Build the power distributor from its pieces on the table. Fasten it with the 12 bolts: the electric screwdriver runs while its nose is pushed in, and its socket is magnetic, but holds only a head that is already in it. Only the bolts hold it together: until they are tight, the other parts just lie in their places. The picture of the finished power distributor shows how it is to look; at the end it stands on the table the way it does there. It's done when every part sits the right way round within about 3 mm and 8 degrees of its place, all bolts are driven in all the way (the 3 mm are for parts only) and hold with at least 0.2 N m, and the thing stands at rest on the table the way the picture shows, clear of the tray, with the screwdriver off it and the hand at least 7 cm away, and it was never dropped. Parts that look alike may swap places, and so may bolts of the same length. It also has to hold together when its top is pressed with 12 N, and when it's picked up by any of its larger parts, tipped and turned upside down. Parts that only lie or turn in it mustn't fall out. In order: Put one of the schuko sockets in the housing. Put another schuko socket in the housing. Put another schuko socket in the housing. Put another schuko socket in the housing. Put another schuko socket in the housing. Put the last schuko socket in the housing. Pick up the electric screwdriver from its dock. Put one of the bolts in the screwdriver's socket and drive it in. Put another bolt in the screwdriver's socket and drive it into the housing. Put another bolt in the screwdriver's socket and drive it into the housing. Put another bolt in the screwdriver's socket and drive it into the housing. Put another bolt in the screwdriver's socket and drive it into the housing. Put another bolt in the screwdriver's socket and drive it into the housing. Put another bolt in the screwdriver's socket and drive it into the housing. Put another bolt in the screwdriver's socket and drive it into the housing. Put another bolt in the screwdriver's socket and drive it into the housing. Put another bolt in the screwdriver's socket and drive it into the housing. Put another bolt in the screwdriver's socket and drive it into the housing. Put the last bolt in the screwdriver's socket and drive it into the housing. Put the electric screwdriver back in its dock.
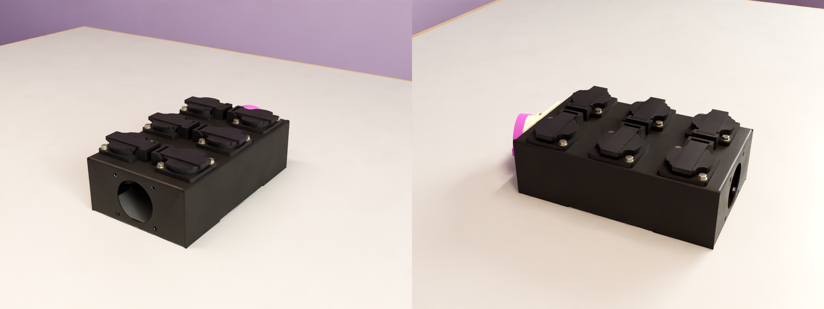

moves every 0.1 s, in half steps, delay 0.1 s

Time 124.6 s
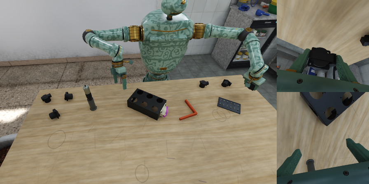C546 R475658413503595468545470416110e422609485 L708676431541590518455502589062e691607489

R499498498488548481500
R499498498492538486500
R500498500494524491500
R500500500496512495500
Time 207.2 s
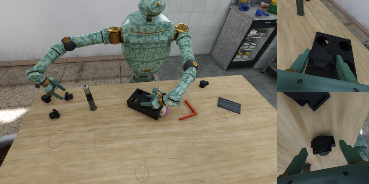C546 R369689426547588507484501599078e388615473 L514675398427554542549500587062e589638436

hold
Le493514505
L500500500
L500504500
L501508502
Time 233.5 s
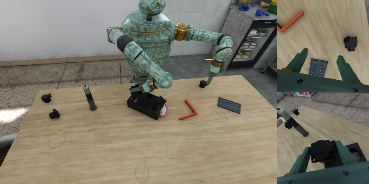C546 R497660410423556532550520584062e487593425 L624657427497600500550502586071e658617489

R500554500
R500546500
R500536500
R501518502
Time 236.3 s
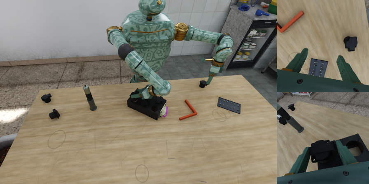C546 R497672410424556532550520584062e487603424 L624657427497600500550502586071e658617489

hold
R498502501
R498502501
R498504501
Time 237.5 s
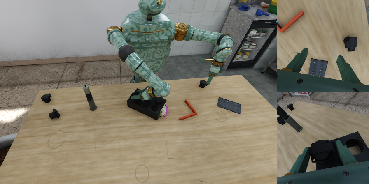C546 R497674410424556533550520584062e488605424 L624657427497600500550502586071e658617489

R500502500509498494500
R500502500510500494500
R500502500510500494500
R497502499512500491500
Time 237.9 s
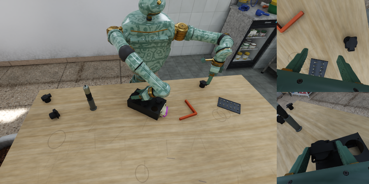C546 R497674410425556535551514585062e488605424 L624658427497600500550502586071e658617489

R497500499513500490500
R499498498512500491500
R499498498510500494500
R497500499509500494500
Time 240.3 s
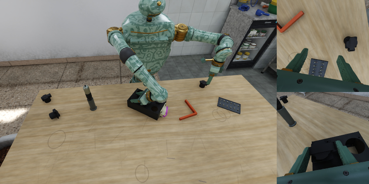C546 R496679409429557541551501586062e489608423 L624657427497600500550502586071e658618489

R500506500
R501506502
R501506502
R500506500
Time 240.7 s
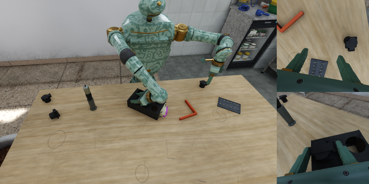C546 R496680409429557542551501586062e489610423 L624657427497600500550502586071e658618489

R500506500
hold
hold
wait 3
Re505500502
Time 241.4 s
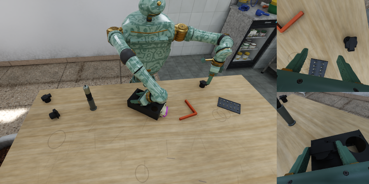C546 R496680409429557542551501586062e489610423 L624657427497600500550502586071e658618489

hold
R500506500500500500514
R501504502500500500509
R501502502
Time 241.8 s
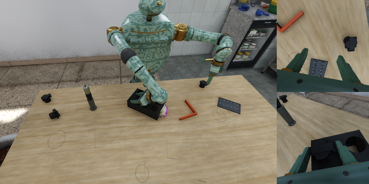C546 R496680409429557542551501586076e490610424 L624657427497600500550502586071e658617489

hold
hold
hold
hold
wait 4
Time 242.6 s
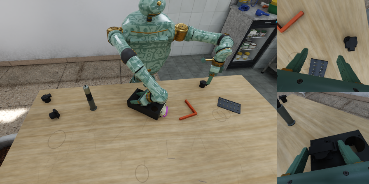C546 R497680409429557542551500586071e490610424 L624657427497600500550502586071e658617489

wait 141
R497500499
R501484497e490494497
R502464495
R500440494499498498500
R488426492503496497500
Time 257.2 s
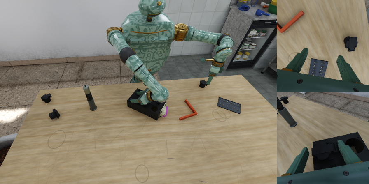C546 R497671408429558541550500586071e488605424 L624657427497600500550502586071e658617489

R458434491507494495500
R423454490509492494500
R402464491508490493500e408452491
R396466492510488492500
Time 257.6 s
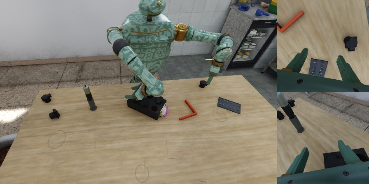C546 R483662406430559540545494589071e475592422 L624657427497600500550502586071e658617489

R397466489510488492500
R398468487510488492500
R398468487512486491500e417470513
R397468489513484490494
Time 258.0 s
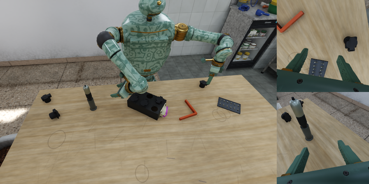C546 R461655403430561538536484592071e457584424 L624658427497600500550502586071e658617489

R398468491517478489500e416478522
R398468491522474485500
R397468489523470482500e418482532
R399466488523468482500e417488535
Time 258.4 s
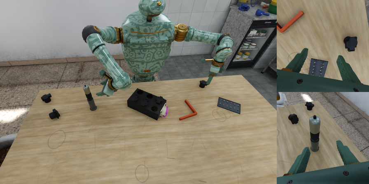C546 R437648400431564533513465593065e439579430 L624657427497600500550502586071e658618489

R399468488525466482500
R399470488527462481500e434488541
R401472488533454480500
R404472486539446478500 L500500500
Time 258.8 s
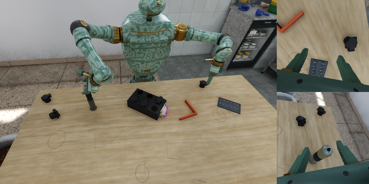C546 R415642397432568527479446581065e424577439 L624658427497600500550502586071e658618489

R407468487540440476500
R410470490542438475500
R416474490542436477500
R425478489543434479500
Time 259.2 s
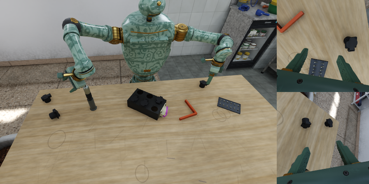C546 R399637394434573520442435549065e411578449 L624657427497600500550502586071e658618489

R435480489541432484500
R447484491540430486500
R454486492541430488500e462522534
R457488493541430488500e461534533
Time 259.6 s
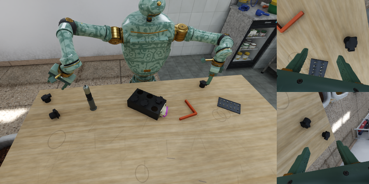C546 R386633391436576508424437486065e403582456 L624657427497600500550502586071e658617489

R457488495538430487500e463540532
R459490495539432489500e468542528
R465488494536434492500
R473490496531438496500e482522520
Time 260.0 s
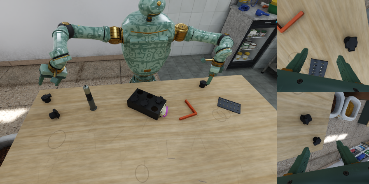C546 R379631390440580500436451441065e396589462 L624657427497600500550502586071e658617489

R481492495528440500500
R485494495527442504500e486522519
R488494496526442505500
R487496499526442505500e486524519
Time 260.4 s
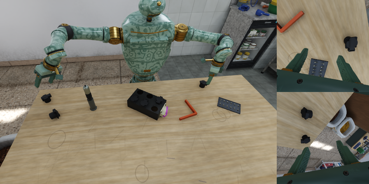C546 R376630388441580490470466411065e393593466 L624658427497600500550502586071e658618489

R486498497527440502500
R488504496527440502500
R490516495525442503500
R488534498525442503500e487532516
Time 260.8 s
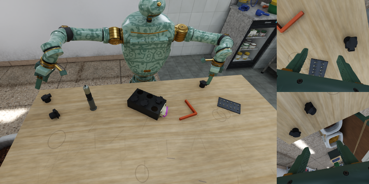C546 R373633387447582479517487402065e390597470 L624657427497600500550502586071e658618489

R488558498523448504500
R490580497520456503500
R496592500513468501500
R498594501507480502500
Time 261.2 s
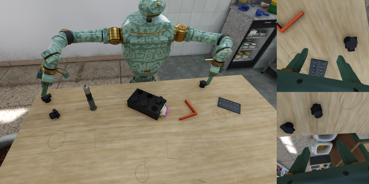C546 R372647387451584476543499410065e388605473 L624658427497600500550502586071e658618489

R501594502503490501500
R501596502
R501596502
R499594503
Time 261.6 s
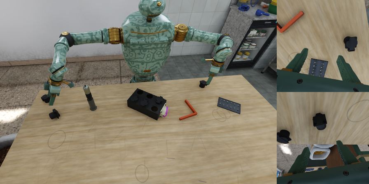C546 R372671387452584475548501412065e388609473 L624658427497600500550502586071e658618489

R500592500
R500586500
R500568500
R501546502
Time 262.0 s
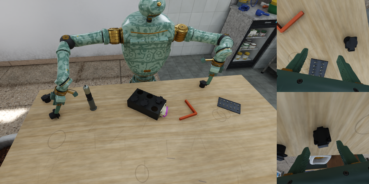C546 R372686387452584475547501412065e390611468 L624658427497600500550502586071e658618489

R501522502
hold
hold
hold
hold
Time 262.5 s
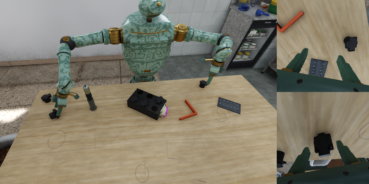C546 R372689387452584475547500412065e390612468 L624658427497600500550502586071e658618489

hold
hold
R500500500
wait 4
R500502500
R496512500502500499500
R492520497e503510492
R492524497
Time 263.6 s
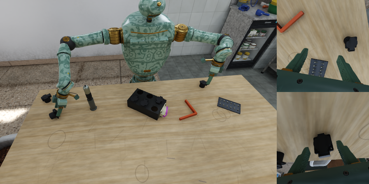C546 R371691387452584475547501412065e390613466 L624658427497600500550502586071e658618489

R495522498
R497514497
R496508500
hold
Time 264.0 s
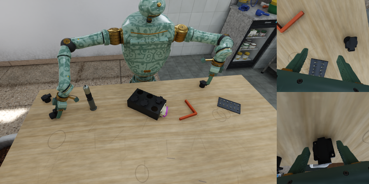C546 R370695386452584475547501412065e391614464 L624657427497600500550502586071e658618489

hold
R501498502500500500460
R501500502500500500460
R500500500500500500460
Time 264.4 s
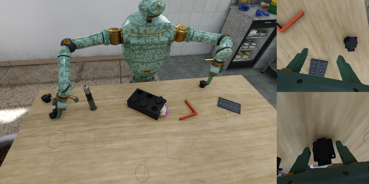C546 R370695386452584475547501412049e391614464 L624658427497600500550502586071e658618489

R500500500500500500490
R500500500500500500490
R500500500500500500490
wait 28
R500486500
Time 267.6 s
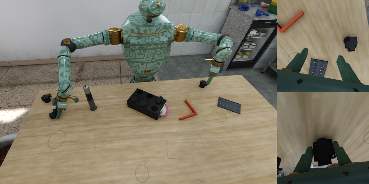C546 R370695386452584475547501412049e391614464 L624658427497600500550502586071e658618489

R500464500
R501438502
R503420503
R503410503501498497500
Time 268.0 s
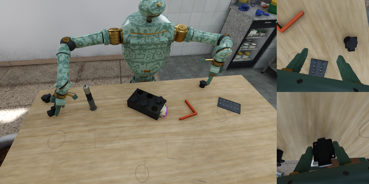C546 R370684386453584475548501412049e389612469 L624657427497600500550502586071e658618489

R508406503
R513408506503498497500
R519408505505498496500
R526410507507498495500
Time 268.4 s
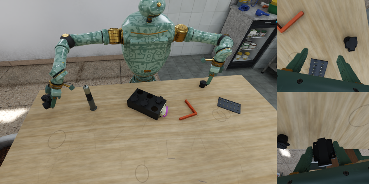C546 R373665387456586476549501413049e388610473 L624658427497600500550502586071e658618489

R533412508506498493500
R540416510507496491500
R547418511510494487500
R557422514512492487500
